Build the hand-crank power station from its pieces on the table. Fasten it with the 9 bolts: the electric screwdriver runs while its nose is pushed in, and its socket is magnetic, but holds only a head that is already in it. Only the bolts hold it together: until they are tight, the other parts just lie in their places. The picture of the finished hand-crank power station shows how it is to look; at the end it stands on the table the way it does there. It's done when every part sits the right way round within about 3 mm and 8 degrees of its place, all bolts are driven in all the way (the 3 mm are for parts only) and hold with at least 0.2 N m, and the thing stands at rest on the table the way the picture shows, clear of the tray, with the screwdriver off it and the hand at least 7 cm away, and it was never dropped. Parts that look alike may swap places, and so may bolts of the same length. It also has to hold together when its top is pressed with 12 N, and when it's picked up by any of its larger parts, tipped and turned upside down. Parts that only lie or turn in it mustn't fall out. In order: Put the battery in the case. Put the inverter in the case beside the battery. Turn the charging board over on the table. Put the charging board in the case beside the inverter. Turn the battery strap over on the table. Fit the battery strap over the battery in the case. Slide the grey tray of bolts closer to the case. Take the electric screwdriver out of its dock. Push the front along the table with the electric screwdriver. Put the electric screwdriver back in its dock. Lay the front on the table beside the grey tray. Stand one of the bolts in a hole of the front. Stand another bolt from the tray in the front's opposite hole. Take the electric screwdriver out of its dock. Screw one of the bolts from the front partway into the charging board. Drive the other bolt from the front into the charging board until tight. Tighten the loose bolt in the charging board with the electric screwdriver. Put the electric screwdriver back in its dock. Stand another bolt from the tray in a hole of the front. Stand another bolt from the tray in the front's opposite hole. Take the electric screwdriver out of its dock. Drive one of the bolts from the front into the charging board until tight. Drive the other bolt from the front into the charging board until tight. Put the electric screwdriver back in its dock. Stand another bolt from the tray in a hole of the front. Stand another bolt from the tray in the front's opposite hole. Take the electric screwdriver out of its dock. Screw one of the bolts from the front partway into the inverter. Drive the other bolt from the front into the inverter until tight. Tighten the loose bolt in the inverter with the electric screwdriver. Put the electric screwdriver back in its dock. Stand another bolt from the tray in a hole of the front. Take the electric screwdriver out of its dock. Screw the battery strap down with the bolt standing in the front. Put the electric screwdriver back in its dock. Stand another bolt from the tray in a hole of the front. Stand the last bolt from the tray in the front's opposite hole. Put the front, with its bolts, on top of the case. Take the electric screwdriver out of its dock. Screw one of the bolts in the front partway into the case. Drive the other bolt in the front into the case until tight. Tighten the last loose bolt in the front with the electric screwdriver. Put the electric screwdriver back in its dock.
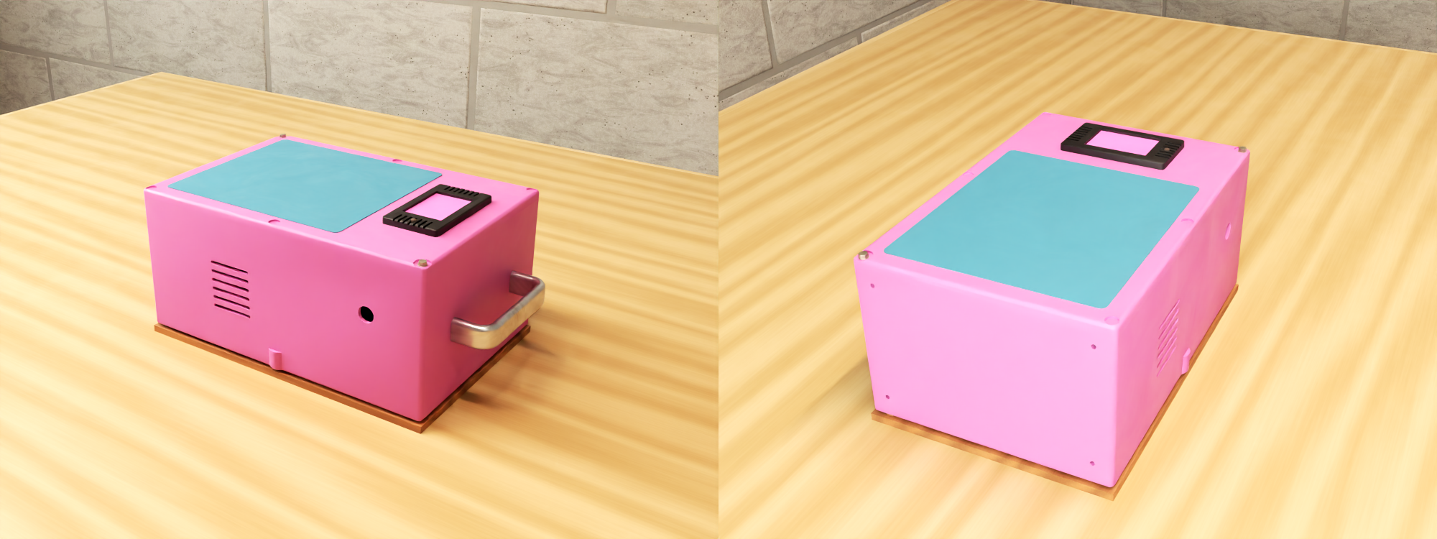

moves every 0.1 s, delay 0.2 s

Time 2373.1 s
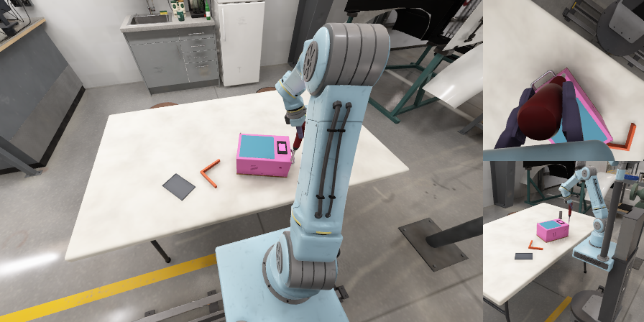C551 R560624379538590478451499413034e539531323

R500496500
R500495500
R500493500
R500490500
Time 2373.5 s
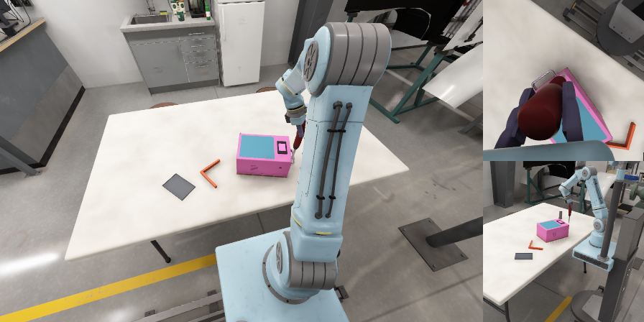C551 R560622379538590478451499413034e539531323

R500488500
R499486500
R499488500
R500493500
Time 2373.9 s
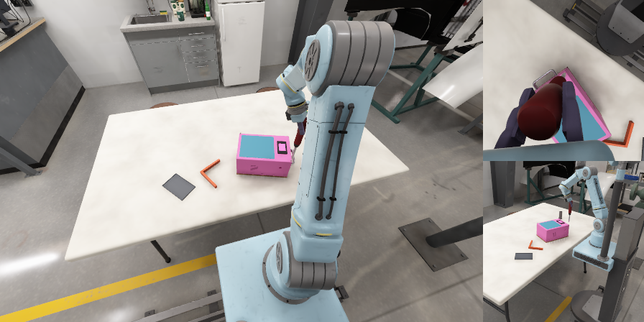C551 R560618379538590478451499413034e539530321

hold
hold
hold
hold
